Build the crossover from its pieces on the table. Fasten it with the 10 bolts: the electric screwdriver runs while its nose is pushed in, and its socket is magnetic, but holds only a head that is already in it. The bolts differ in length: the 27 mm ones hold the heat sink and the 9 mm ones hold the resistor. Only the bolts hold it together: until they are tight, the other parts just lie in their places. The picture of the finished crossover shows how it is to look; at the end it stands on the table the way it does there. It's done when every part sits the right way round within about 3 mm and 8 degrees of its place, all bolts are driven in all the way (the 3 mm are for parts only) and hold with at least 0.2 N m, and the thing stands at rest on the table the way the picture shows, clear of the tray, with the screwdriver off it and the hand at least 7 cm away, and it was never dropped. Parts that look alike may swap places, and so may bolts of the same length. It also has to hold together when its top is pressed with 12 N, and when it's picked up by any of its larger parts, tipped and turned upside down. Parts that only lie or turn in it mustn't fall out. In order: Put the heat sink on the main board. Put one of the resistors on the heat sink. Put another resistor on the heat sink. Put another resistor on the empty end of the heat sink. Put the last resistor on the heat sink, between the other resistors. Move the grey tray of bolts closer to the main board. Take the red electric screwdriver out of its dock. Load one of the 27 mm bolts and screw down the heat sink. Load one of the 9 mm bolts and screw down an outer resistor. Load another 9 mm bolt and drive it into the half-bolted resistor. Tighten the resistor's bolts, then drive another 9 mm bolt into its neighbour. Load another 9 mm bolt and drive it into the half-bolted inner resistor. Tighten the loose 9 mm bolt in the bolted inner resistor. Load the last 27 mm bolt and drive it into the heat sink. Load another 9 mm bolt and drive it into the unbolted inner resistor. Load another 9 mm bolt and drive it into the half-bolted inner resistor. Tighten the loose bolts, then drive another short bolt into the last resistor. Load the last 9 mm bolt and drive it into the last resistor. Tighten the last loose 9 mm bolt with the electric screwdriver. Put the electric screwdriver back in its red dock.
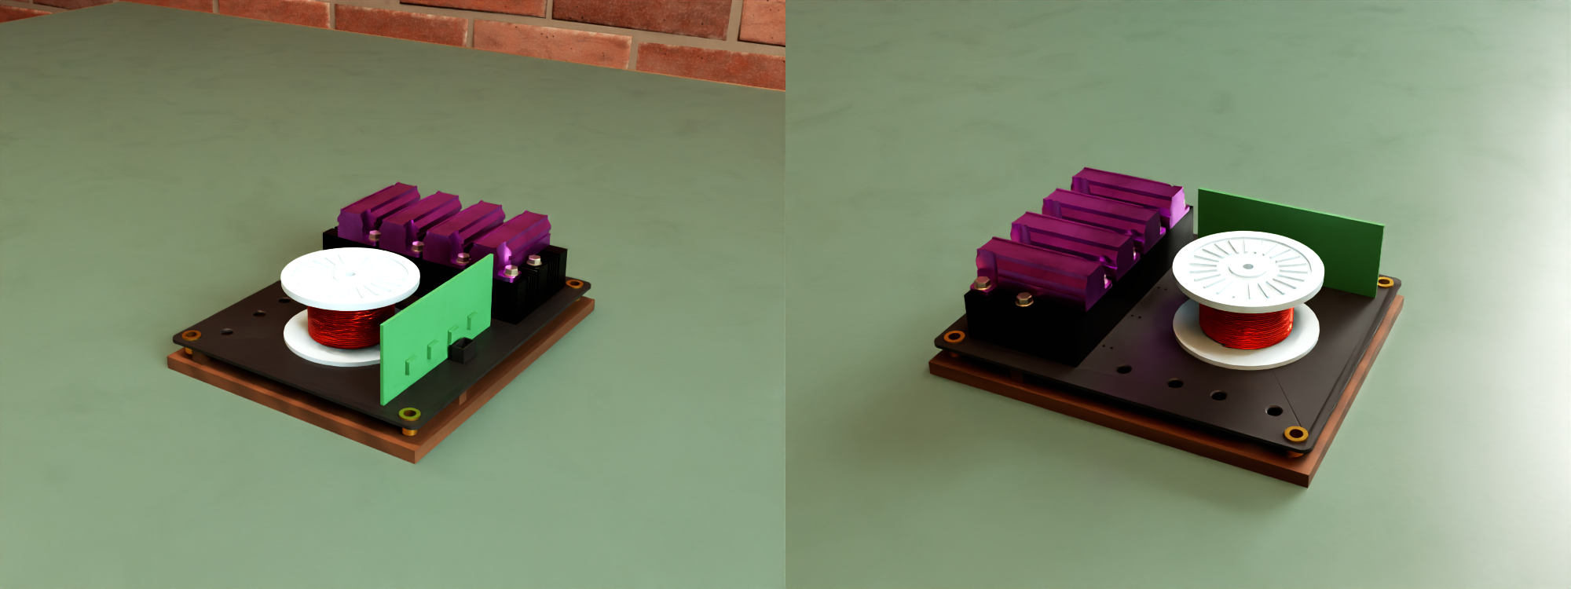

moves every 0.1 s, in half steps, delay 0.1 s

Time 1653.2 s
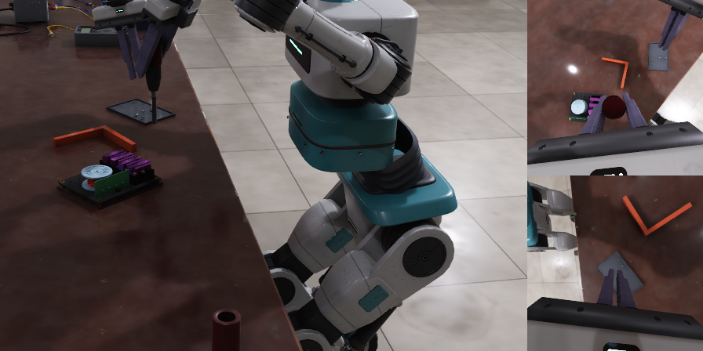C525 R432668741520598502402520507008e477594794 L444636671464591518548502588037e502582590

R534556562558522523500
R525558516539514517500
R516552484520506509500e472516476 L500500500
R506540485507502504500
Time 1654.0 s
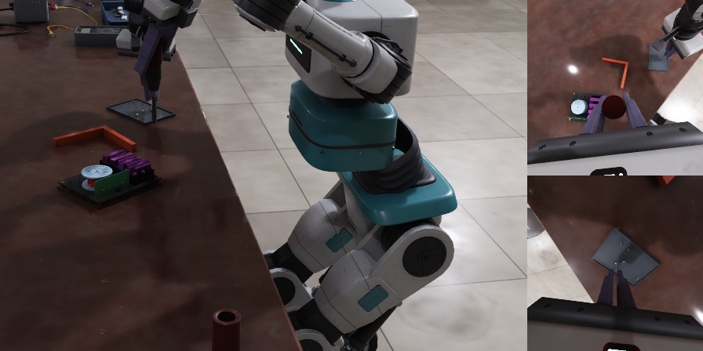C525 R437684747508595531402502522008e473599792 L444636671464591518548502588037e501581590

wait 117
R500502500
R500506500500498500500
R499510502498496499500
R499512502498494499500
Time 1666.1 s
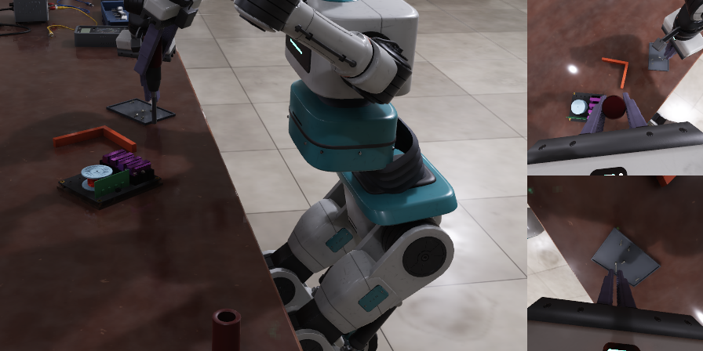C525 R437685747508595531402502521008e473599792 L444636671464591518548502588037e501581590

R499516502498494499500
R500520500500494500500
R500518500500496500500
R502514501
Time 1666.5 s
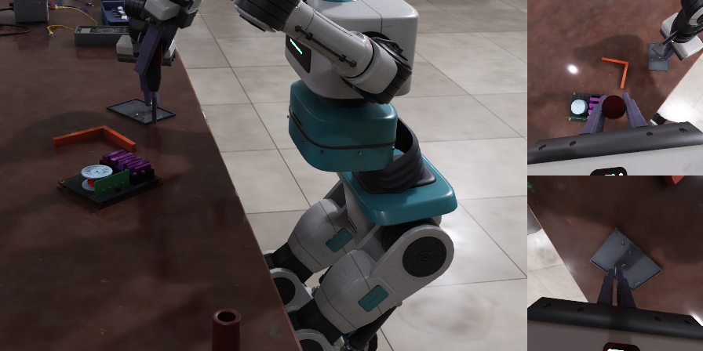C525 R437688747508595530401503517008e473601792 L444636671464591518548502588037e501581590

R499510502500498500500
R500506500
hold
hold
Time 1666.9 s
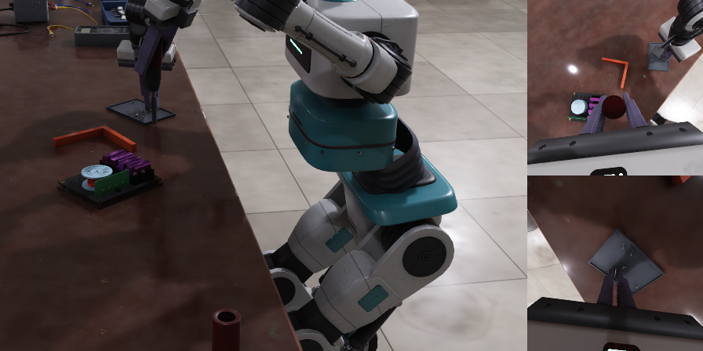C525 R437690748507595531401503515008e472602792 L444636671464591518548502588037e501581590

R500502500498500499492
hold
hold
hold
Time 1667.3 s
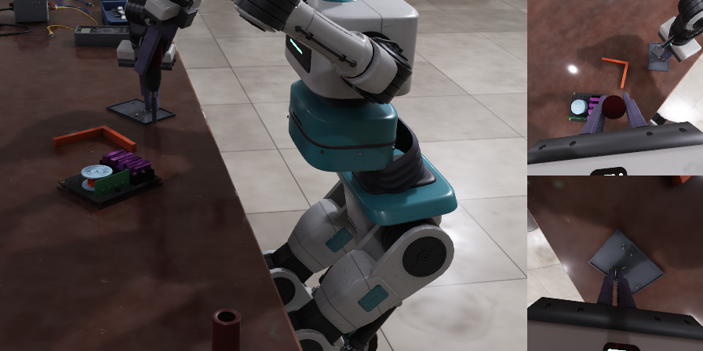C525 R437690748508595530401503515008e472602793 L444636671464591518548502588037e501581590

hold
hold
hold
hold
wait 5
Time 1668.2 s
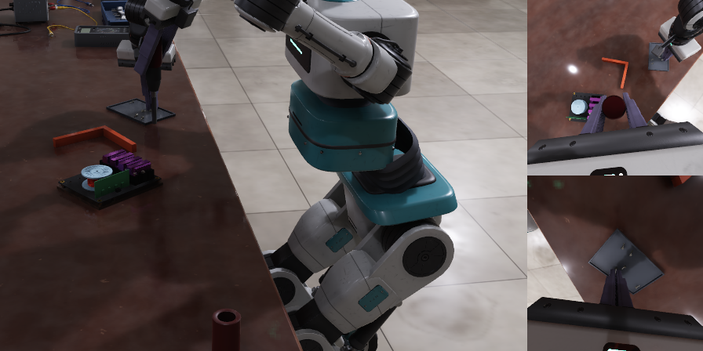C525 R437690747507595530401503515002e472602793 L444636671464591518548502588037e501581590

hold
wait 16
R500496500
R501486498
R502466492495498497500
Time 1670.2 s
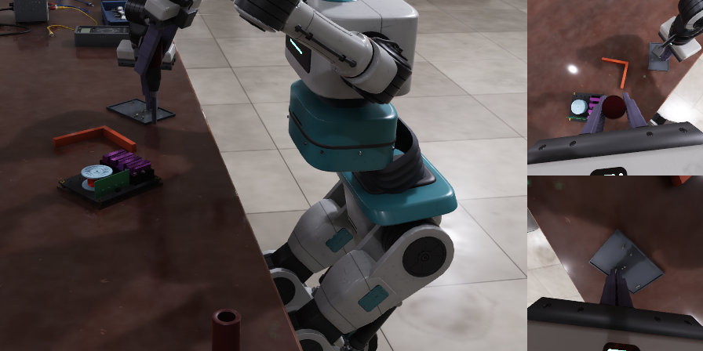C525 R437689747508595530401503515002e473602793 L444636671464591518548502588037e501581590

R506448481484494491500
R510452448462488481500
R514468407439480473500
R516482383426474473500
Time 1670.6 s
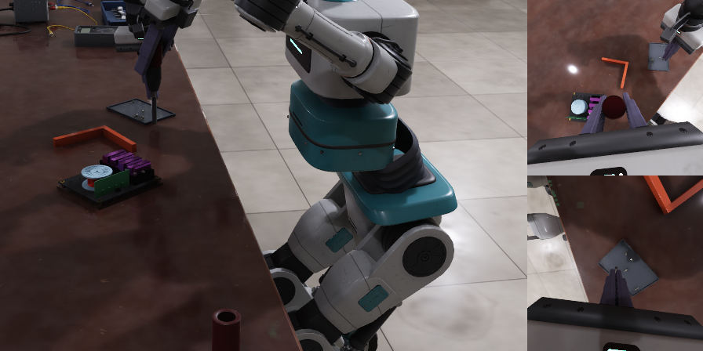C525 R439680739516598511401515506002e475601795 L444636671464591518548502588037e501581590

R517490374421474477500e493542508
R517498374420478483500
R516502376423482490500
R514502380427484492500
